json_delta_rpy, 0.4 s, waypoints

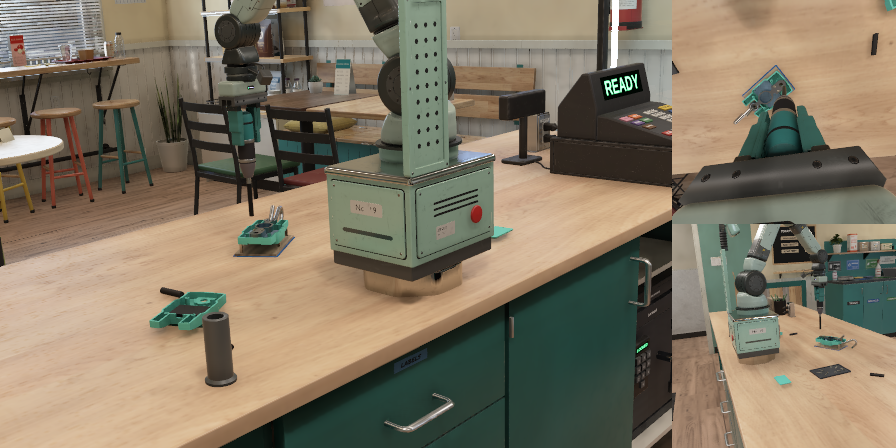R 390 65 260, -1 0 -100, -6 100 0, 37. Camera -1038 1251 552, 68 -69 -26, -72 -69 -5

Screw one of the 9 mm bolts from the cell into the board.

{"arm": {"position": {"x": 18.3, "y": -20.9, "z": -27.3}, "rotation": {"roll": -0.1, "pitch": -0.1, "yaw": -3.8}, "grip": 0.00}}
